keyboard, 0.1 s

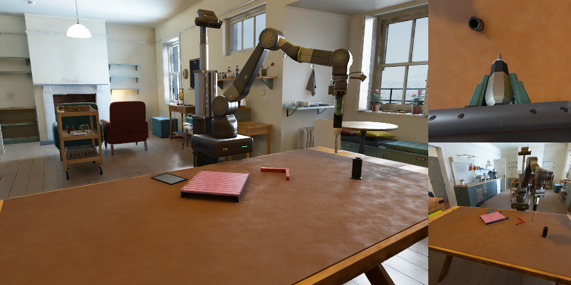R 527 114 1255, -2 100 -8, -29 -8 -95, 33. Base. Camera 415, 0 19 98, 100 1 0

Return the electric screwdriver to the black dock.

> d23 w6 i1 x32
